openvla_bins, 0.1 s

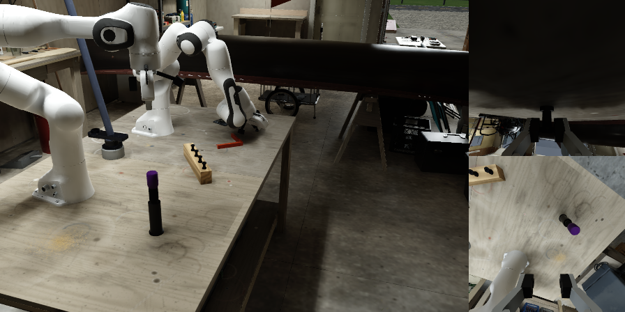R -261 -159 1219, -1 92 40, 21 39 -89, 31. L 118 -158 2154, 41 60 69, -69 -30 66, 17. Camera 1511, 2 -92 -40

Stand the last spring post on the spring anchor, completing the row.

128 128 128 128 128 128 99 128 127 128 121 125 135 0
